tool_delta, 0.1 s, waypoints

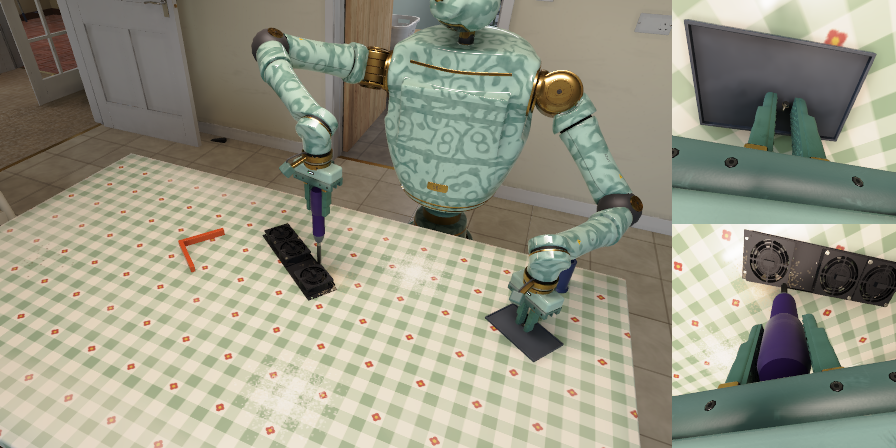R -39 615 930, 0 100 -1, -80 0 60, 37. L 446 805 737, 1 100 0, -43 0 90, 16. Base. Camera 821, 0 58 81, 100 -1 0

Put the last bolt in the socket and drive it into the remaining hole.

R500500499501500500490 L500501500500500499500 B500499500
